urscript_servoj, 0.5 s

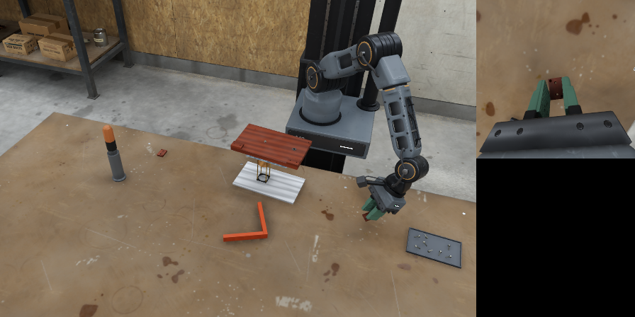R joints -38 44 96 -29 52 119, 469 232 59, 14 -38 -92, -87 -49 7, 23. Torso joints 460. Base. Camera 1387 123 979, -72 -24 -65, -32 95 0
servoj([-0.6704, 0.7653, 1.6754, -0.5107, 0.9028, 2.0693])
rq_move(192)
set_torso([0.460])
set_base([0.000, 0.000, 0.0000])

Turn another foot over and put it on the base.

servoj([-0.4855, 0.7344, 1.6554, -0.0714, 0.8462, 1.5754])
rq_move(255)
